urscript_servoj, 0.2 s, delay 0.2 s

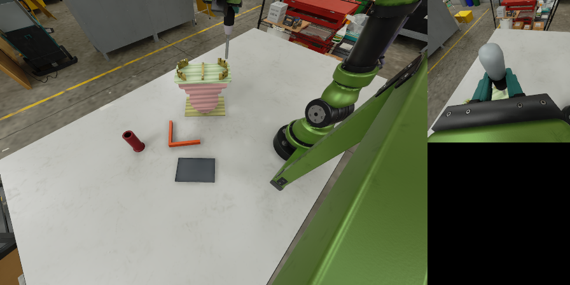R joints 25 8 67 96 -106 122 -116, 376 41 1146, 39 -76 -52, -89 -45 0, 32. Camera 28 452 1291, 36 -36 -86, -71 -71 0
servoj([0.4377, 0.1440, 1.1631, 1.6743, -1.8490, 2.1289, -2.0279])
rq_move(168)

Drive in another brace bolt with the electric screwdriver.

servoj([0.1275, 0.2503, 0.9960, 1.5802, -2.1049, 2.5062, -2.1360])
rq_move(194)
